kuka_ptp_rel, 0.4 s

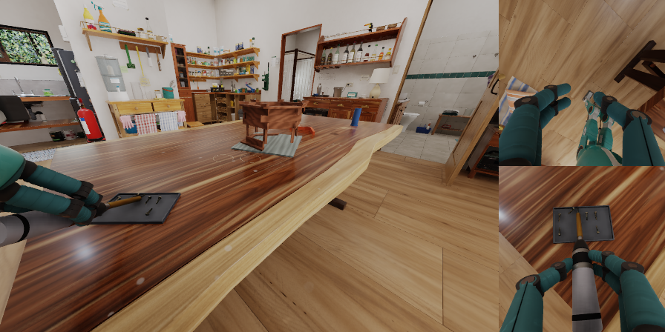R joints 117 22 -99 96 -102 91 53, 472 -13 78, 34 -40 -85, -70 -71 5, 20, tips 0 -20 145, 12 17 146, -12 18 146. L joints 56 105 -20 89 105 -104 133, 419 524 291, 0 0 -100, 55 -83 0, 33, tips 0 26 146, 12 -24 147, -12 -24 146. Torso joints 426. Base. Head -44 25. Camera 168 -64 232, 65 -63 -42, -70 -72 0

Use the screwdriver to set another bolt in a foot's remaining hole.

R: PTP_REL {A1 -0.11, A2 0.36, A3 -0.13, A4 -0.14, A5 -0.18, A6 -0.22, A7 -0.45}
R: GRIP(5.5)
L: PTP_REL {A1 0.04, A2 -0.06, A3 0.00, A4 -0.02, A5 -0.05, A6 -0.05, A7 0.01}
